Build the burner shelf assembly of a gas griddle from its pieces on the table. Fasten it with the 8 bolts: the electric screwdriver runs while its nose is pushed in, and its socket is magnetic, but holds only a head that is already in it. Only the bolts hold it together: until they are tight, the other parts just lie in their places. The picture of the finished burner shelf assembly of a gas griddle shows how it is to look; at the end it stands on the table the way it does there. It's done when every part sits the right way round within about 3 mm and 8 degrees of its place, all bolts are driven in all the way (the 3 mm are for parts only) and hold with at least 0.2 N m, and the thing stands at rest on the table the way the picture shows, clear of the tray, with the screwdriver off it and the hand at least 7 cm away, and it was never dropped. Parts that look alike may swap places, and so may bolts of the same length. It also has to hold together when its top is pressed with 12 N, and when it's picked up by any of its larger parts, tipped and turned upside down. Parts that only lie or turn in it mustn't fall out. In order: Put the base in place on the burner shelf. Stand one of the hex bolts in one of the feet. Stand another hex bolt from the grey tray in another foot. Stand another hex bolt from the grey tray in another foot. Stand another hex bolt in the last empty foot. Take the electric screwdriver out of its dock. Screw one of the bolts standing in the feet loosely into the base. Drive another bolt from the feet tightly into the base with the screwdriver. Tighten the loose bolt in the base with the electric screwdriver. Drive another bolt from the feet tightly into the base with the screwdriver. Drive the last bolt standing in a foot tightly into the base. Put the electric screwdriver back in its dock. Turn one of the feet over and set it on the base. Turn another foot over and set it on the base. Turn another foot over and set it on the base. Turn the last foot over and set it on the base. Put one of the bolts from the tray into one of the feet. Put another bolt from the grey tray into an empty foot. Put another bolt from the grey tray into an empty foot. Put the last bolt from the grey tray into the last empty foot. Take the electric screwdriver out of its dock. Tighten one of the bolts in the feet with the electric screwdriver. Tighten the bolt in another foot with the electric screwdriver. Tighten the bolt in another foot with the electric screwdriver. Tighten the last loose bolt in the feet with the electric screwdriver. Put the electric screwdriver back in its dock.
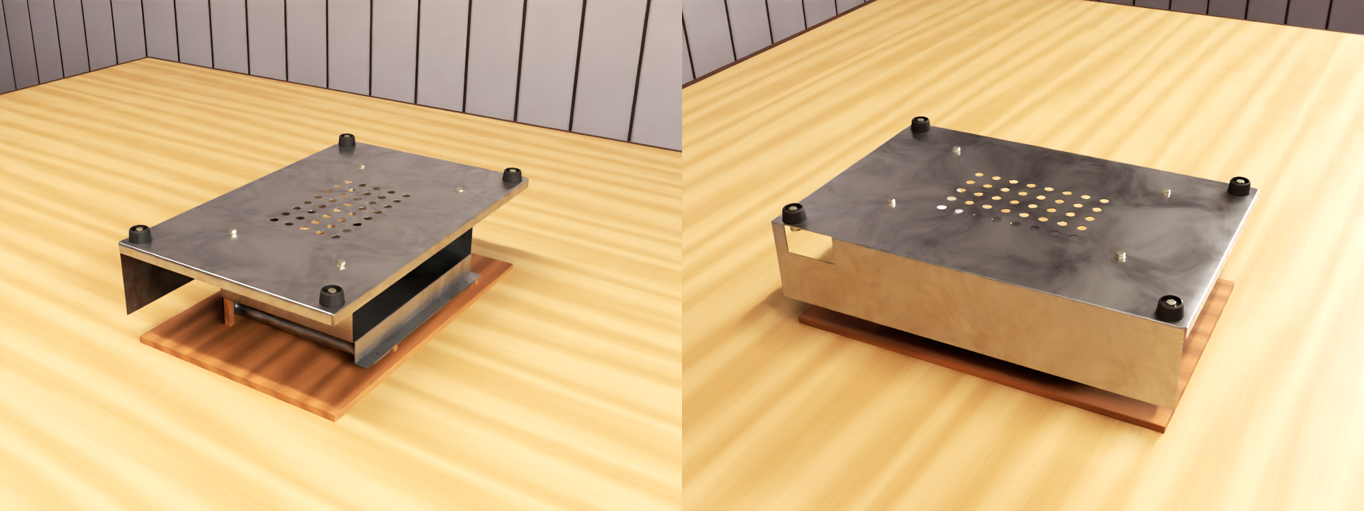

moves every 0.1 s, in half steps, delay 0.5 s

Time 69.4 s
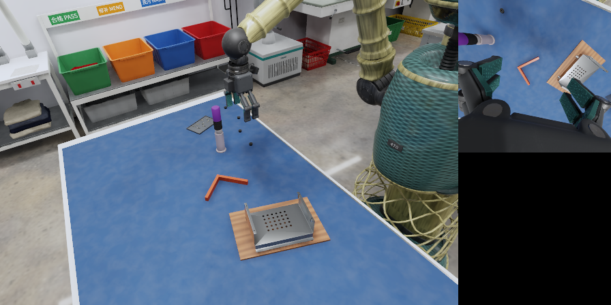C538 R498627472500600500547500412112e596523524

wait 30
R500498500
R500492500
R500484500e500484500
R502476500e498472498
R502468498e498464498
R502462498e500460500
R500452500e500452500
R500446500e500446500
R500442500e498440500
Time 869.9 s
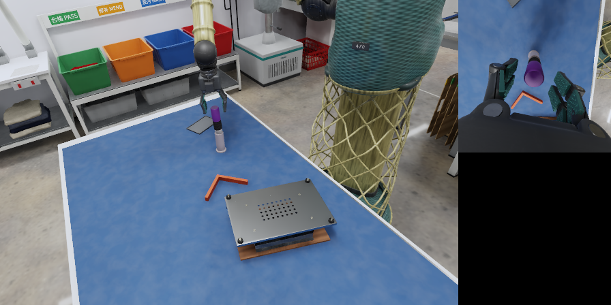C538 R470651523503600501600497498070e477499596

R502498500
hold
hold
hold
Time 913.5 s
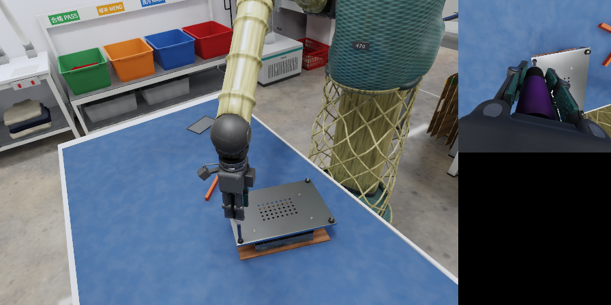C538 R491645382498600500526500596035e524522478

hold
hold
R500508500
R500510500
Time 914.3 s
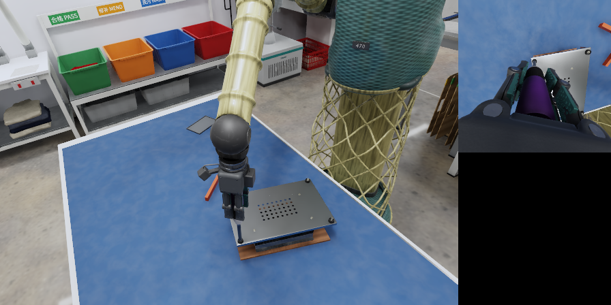C538 R491646382498600500526500596035e524523478

hold
R502510500
hold
hold
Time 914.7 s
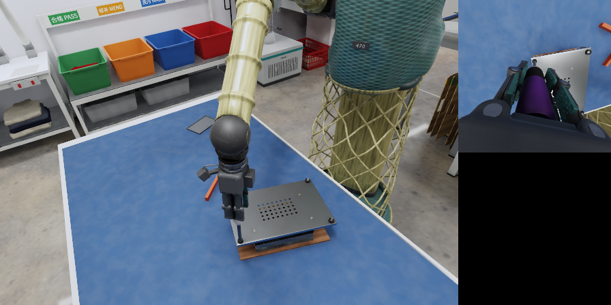C538 R491646382498600500526500596035e523523478

R500508502
hold
hold
R502508500
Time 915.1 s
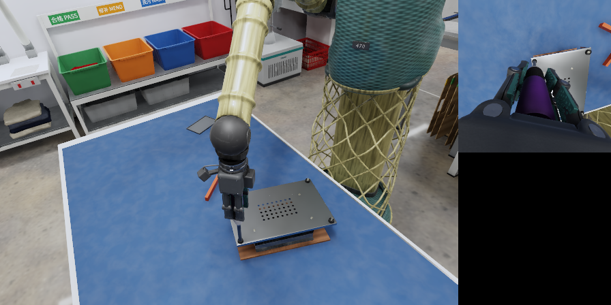C538 R491646382498600501526500596035e524523478

hold
hold
R500510502
hold
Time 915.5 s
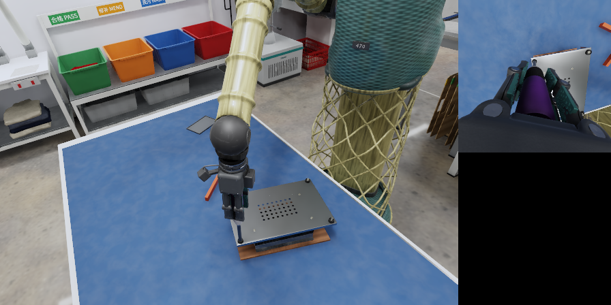C538 R491646382498600500526500596035e523523478

R500508500
hold
R502508500
hold
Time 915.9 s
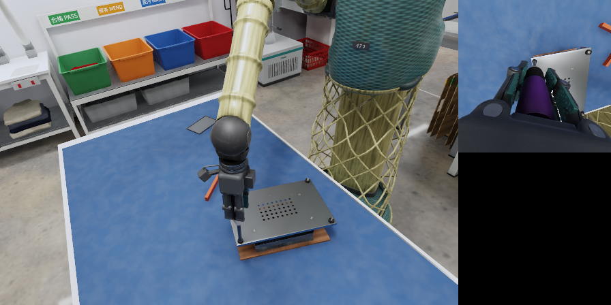C538 R491646382498600501526500596035e524523478

hold
hold
R500510500
hold
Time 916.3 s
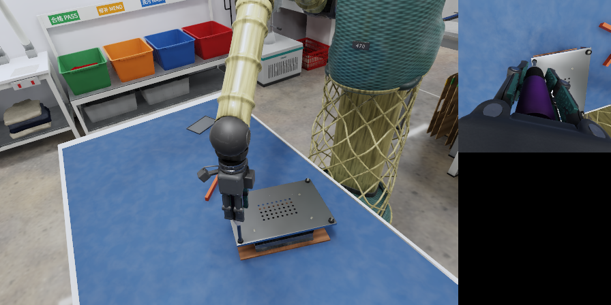C538 R491647382498600501526500596035e523524478

R502508502
hold
hold
hold
